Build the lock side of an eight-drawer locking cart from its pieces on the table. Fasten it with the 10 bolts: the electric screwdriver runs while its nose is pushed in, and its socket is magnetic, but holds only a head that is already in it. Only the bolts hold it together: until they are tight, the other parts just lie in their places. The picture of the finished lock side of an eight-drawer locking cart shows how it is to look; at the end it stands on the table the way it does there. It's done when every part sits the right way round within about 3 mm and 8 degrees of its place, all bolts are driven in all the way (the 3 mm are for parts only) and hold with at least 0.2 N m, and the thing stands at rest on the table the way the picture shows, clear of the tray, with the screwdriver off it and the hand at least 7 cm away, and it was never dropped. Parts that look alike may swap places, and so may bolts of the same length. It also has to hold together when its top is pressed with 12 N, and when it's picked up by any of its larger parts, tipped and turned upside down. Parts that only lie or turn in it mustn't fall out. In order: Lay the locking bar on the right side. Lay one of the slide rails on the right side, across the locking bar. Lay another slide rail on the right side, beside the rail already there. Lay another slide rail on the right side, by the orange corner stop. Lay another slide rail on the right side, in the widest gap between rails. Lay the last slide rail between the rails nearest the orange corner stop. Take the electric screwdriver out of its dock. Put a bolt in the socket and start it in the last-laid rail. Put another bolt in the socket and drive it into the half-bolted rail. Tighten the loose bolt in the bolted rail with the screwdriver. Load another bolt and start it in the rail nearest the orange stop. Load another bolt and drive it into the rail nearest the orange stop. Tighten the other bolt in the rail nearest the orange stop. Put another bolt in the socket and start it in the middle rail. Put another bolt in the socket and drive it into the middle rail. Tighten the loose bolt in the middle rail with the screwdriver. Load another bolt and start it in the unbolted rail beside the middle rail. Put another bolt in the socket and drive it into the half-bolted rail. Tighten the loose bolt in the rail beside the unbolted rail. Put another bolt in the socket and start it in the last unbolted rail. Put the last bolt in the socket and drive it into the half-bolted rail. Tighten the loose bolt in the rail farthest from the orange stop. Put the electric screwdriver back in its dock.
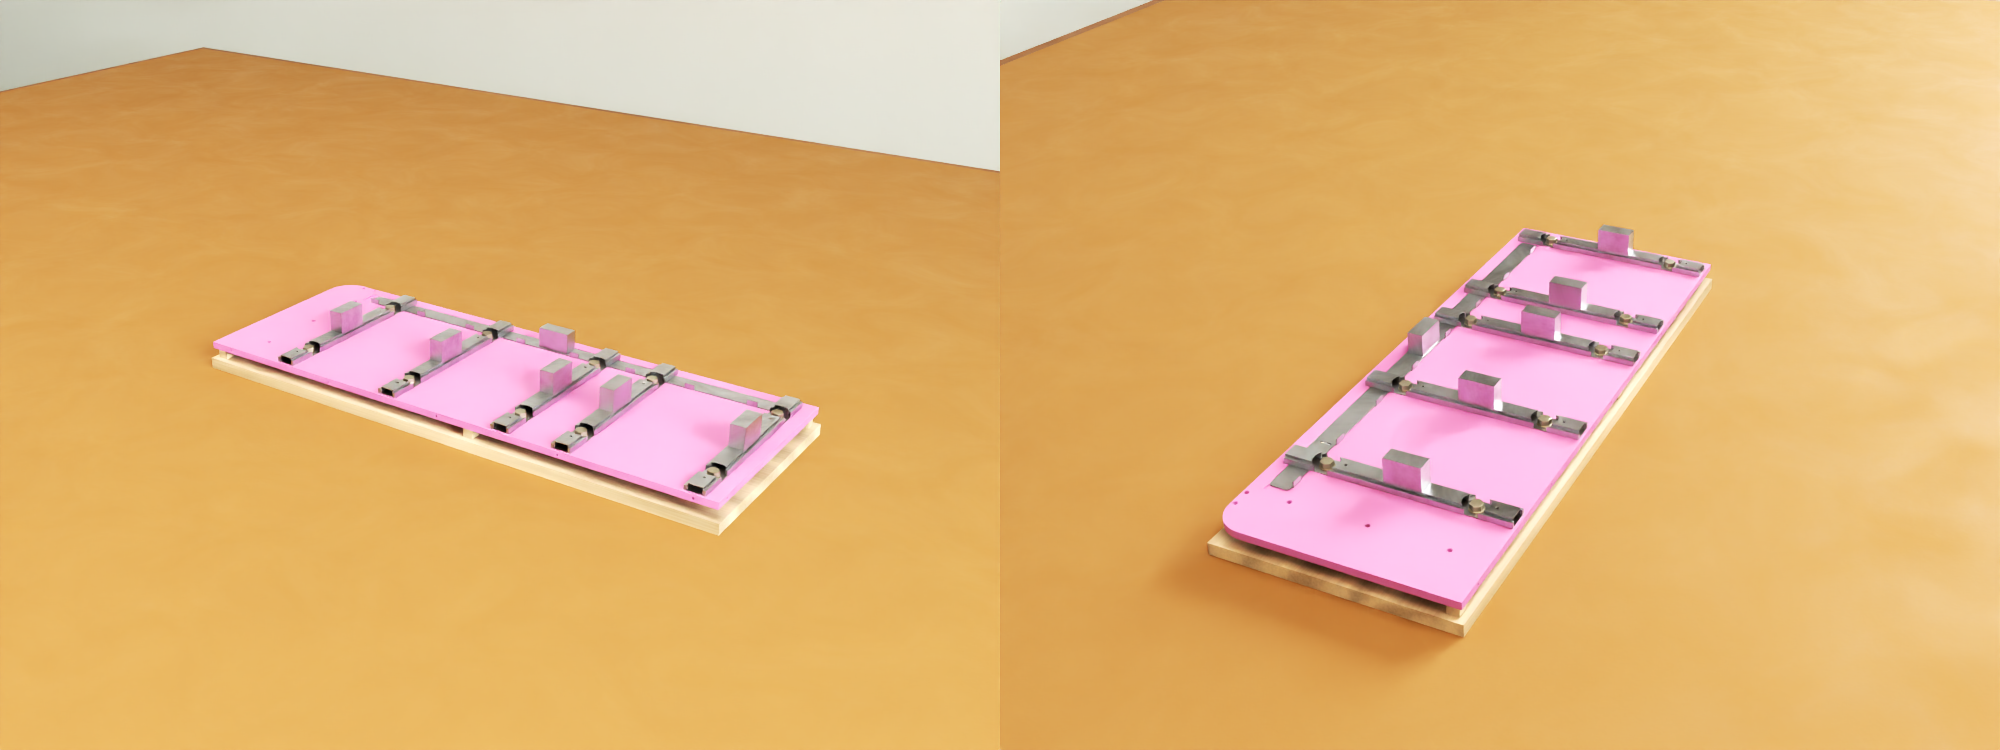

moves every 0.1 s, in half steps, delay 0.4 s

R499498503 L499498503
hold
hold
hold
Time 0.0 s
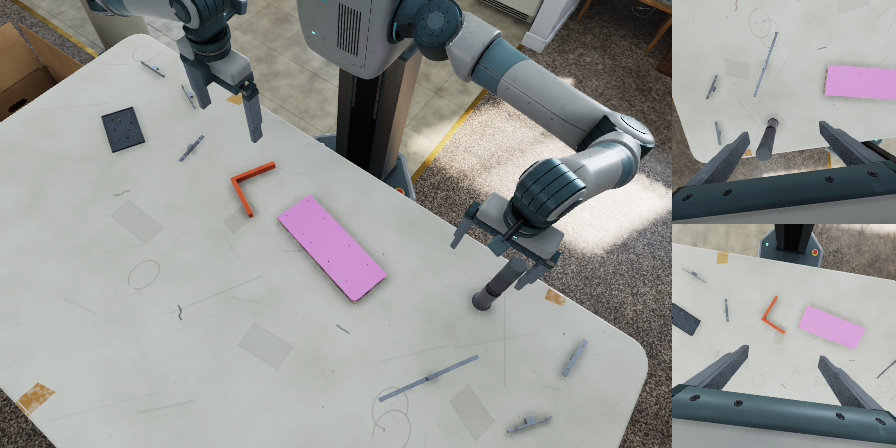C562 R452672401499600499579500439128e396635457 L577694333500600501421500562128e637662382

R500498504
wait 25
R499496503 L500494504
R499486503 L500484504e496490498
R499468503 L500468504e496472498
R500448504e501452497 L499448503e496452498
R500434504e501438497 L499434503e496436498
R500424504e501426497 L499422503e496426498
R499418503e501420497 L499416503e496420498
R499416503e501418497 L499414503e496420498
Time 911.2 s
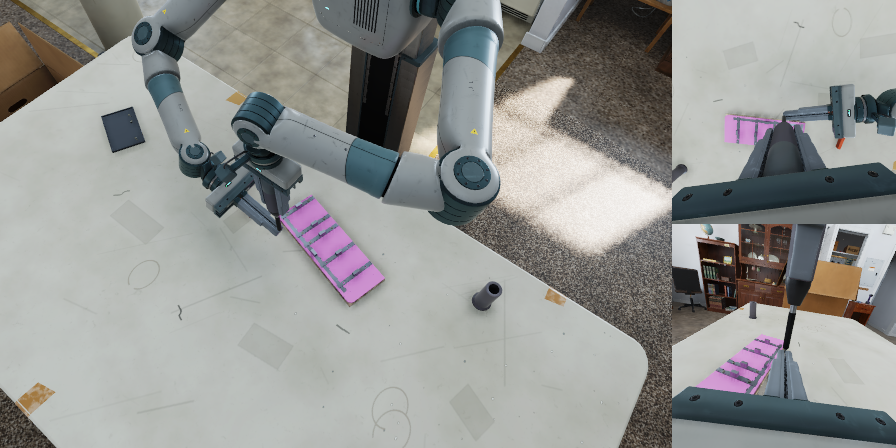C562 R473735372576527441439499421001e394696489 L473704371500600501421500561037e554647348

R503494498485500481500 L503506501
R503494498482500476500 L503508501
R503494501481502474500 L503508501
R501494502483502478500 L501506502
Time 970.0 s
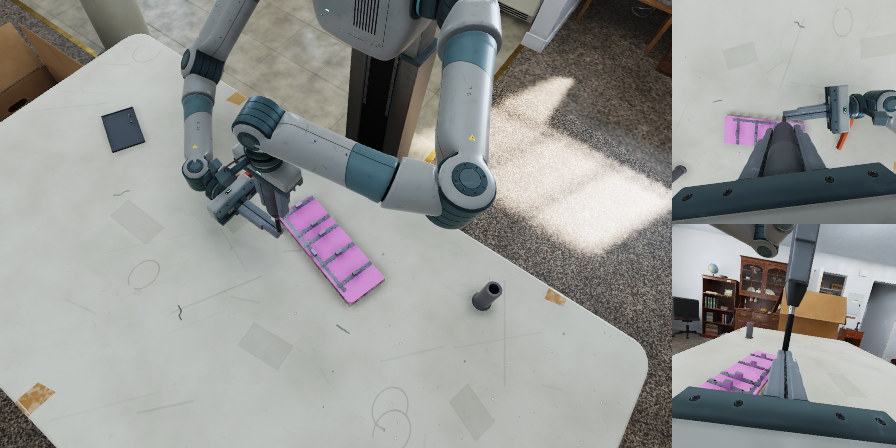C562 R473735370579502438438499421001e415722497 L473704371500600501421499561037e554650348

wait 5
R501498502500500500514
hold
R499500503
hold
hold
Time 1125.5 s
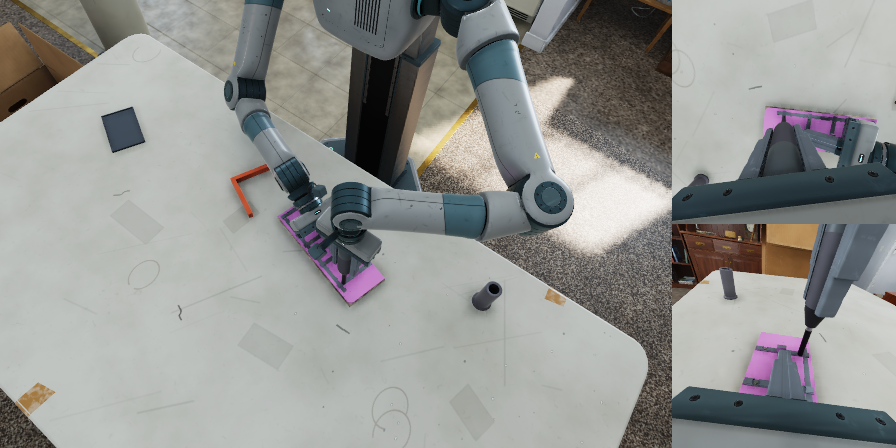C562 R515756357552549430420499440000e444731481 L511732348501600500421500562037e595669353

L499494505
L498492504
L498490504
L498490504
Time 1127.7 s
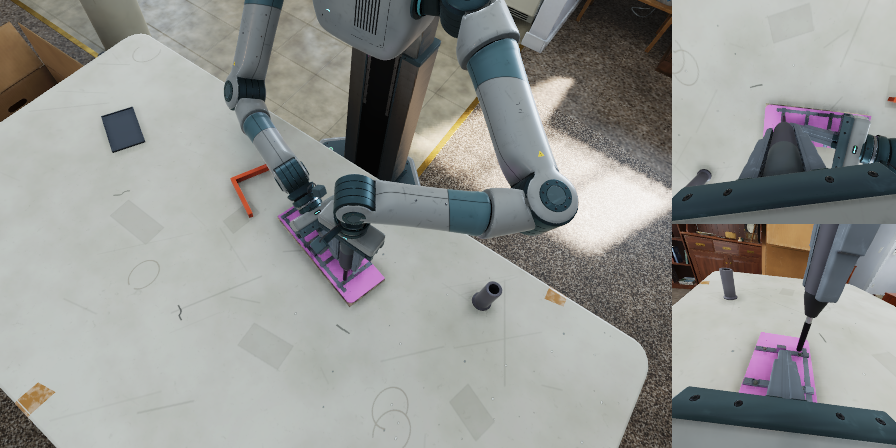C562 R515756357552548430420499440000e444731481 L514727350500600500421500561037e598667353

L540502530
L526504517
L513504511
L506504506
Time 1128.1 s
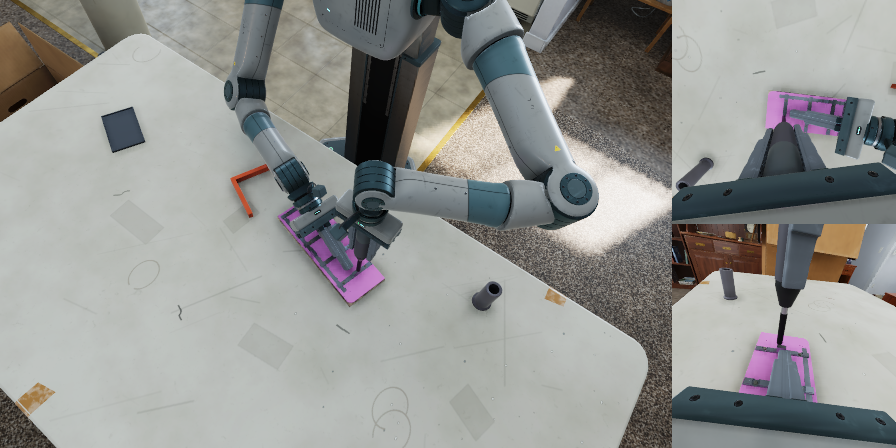C562 R515756357552548430420499440000e444731481 L524726357500600500421500562037e607665355

L502502503
hold
L499500503
hold
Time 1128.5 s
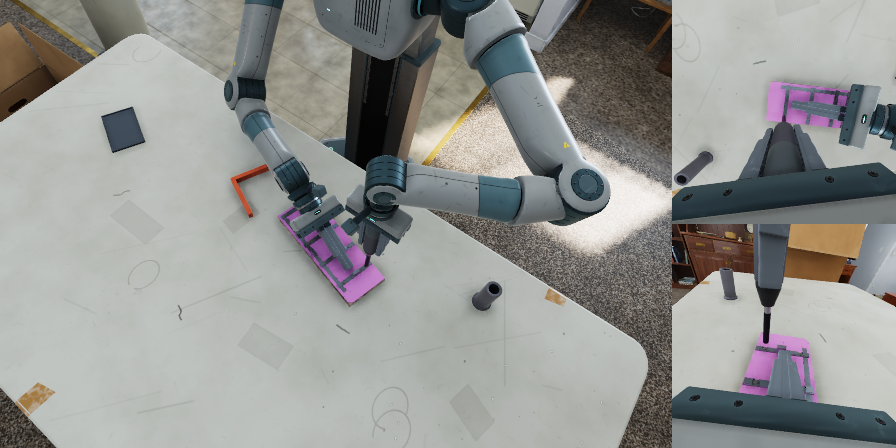C562 R515756357552548430420499440000e444731481 L526727358500600501421500562037e610665356

hold
L498498501
hold
hold
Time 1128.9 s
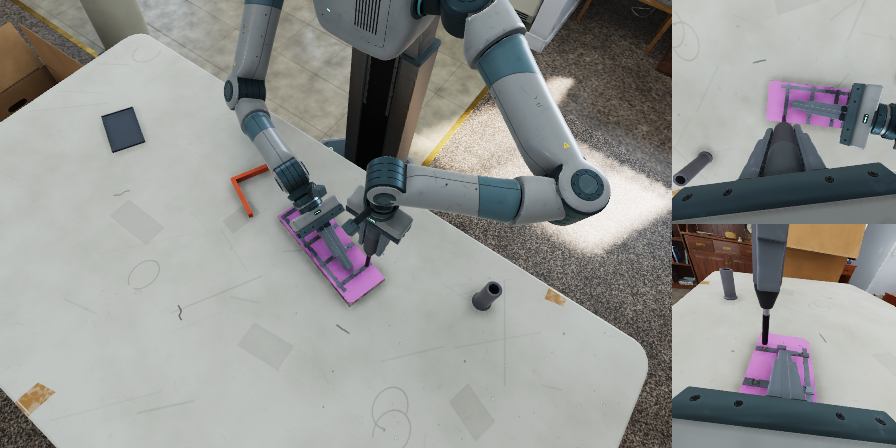C562 R515756357552548430420499440000e444731481 L526728358500600501421500562037e610665356

hold
hold
hold
hold
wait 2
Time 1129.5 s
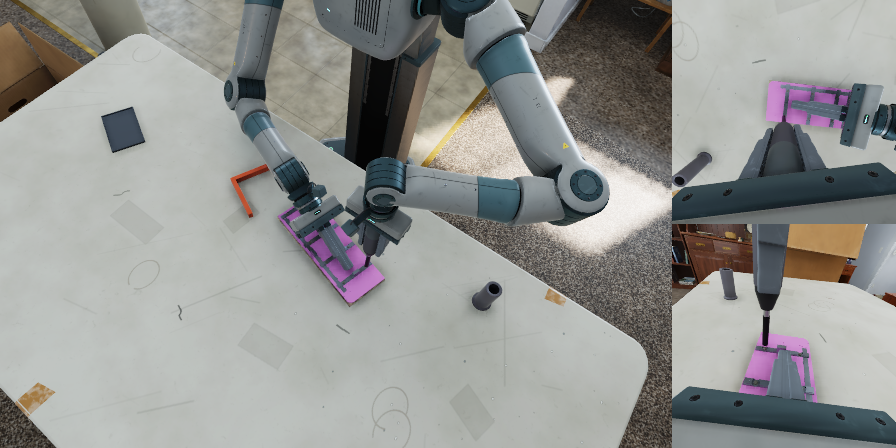C562 R515756357552548430420499440000e444731481 L526728358500600501421500562037e610666356

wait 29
L499498503
L499502503
L498506504
L498508504
L498508504
L499508503
L499508503
L499510503
L499508503
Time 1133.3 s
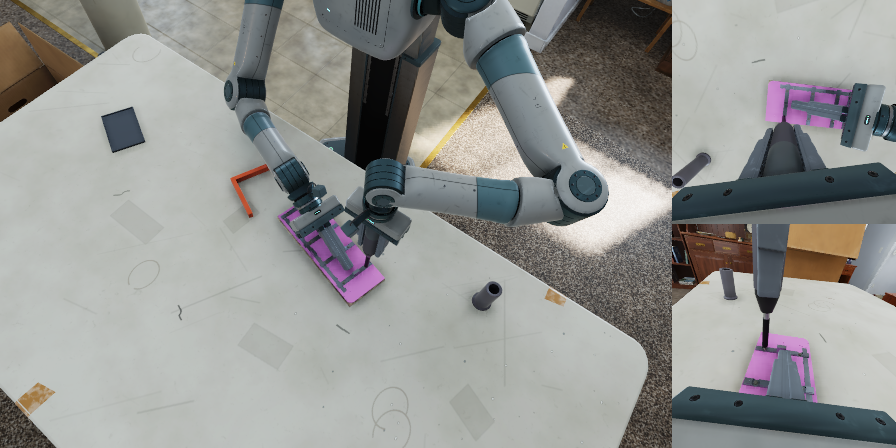C562 R515756357552548430420499440000e444731481 L526730359500600501421500562037e610666357

L499504503
hold
hold
L499502503
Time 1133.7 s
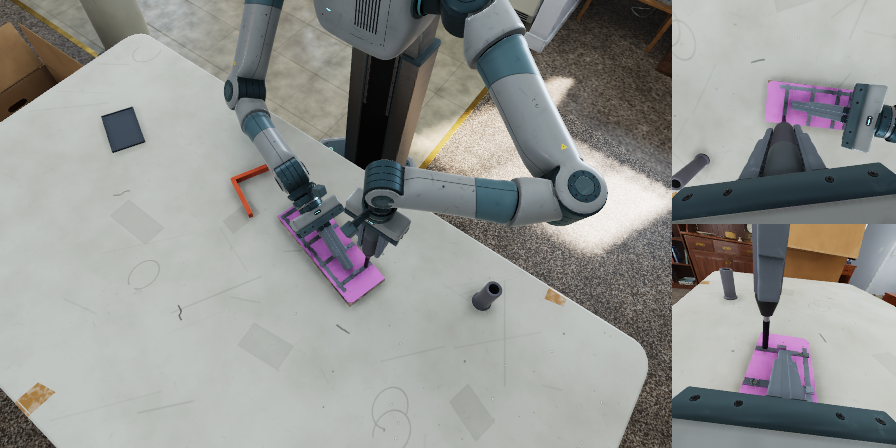C562 R515756357552548430420499440000e444731481 L526731359500600500421500562037e610667357

L499504503
hold
hold
hold
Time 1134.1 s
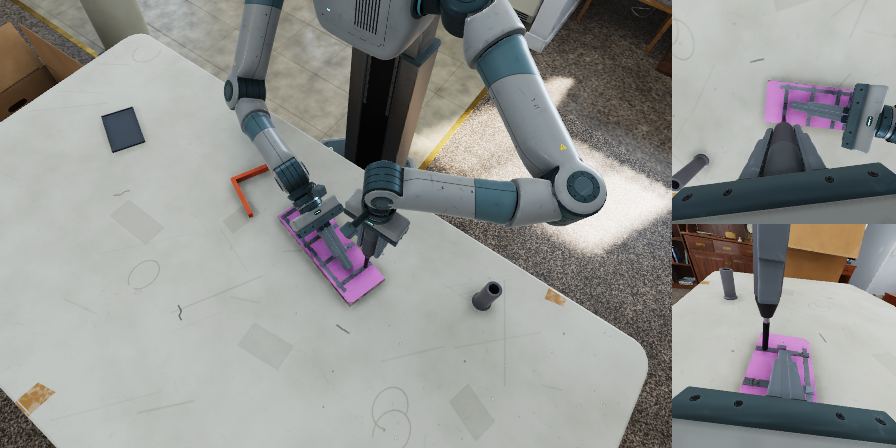C562 R515756357552548430420499440000e444731481 L526731359500600501421500562037e610667357

L499504503
hold
hold
L499504503
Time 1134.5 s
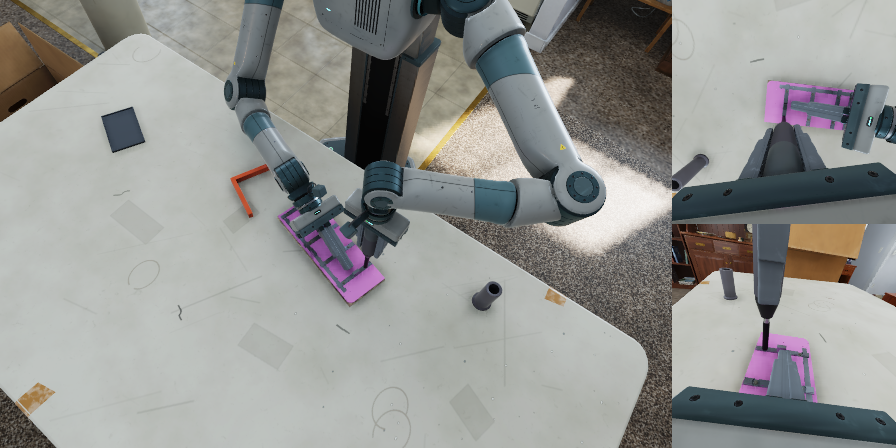C562 R515756357552548430420499440000e444731481 L526731359501600501421500561037e610667357

hold
hold
L499504503
hold
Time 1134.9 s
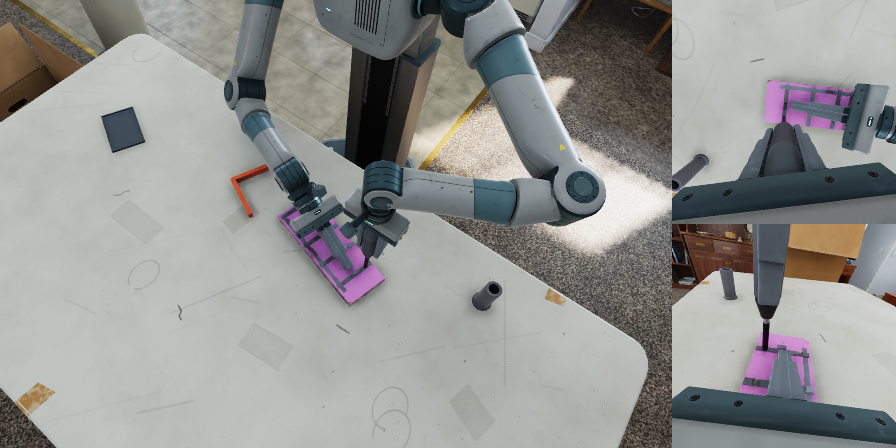C562 R515756357552548430420499440000e444731481 L526732359501600501421500561037e610667357

hold
L499504503
hold
L499504503
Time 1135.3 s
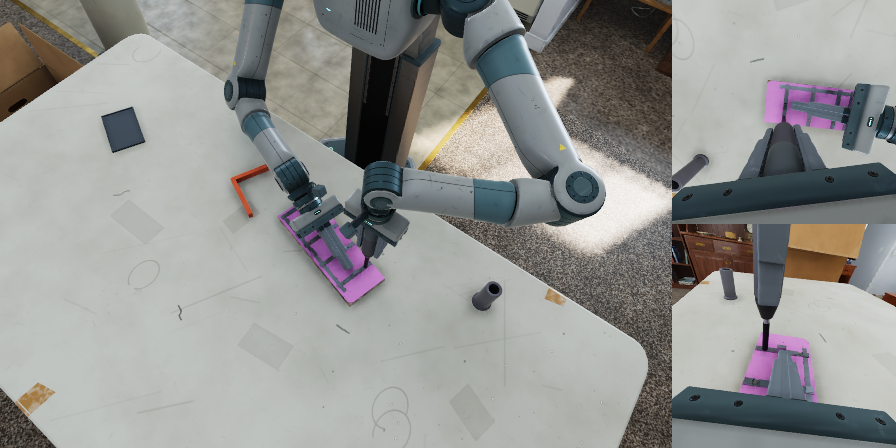C562 R515756357552548430420499440000e444731481 L526732359501600500421500561037e610667357

hold
L499506503
hold
L499504503
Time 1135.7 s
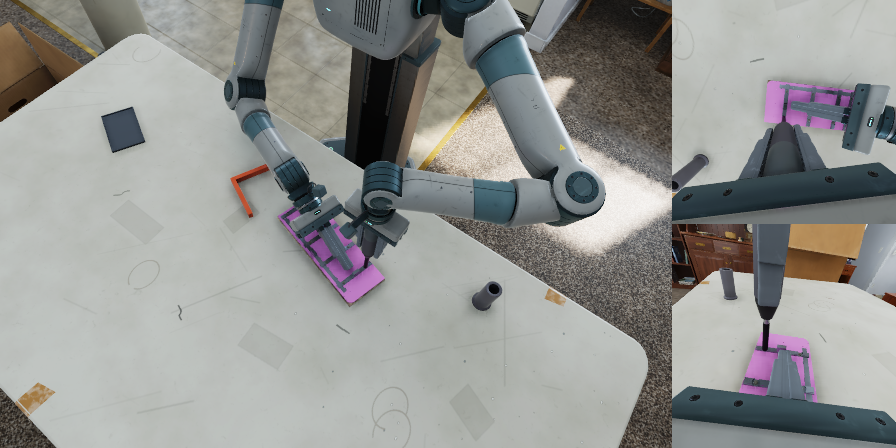C562 R515756357552548430420499440000e444731481 L526732359501600500421500561037e610667357

hold
L499504503
hold
hold
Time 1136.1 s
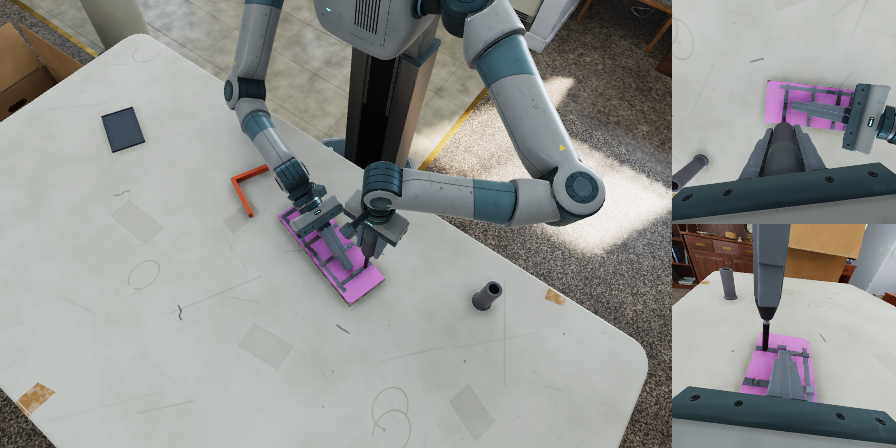C562 R515756357552548430420499440000e444731481 L526732359501600500421500561037e610667357

hold
hold
hold
hold
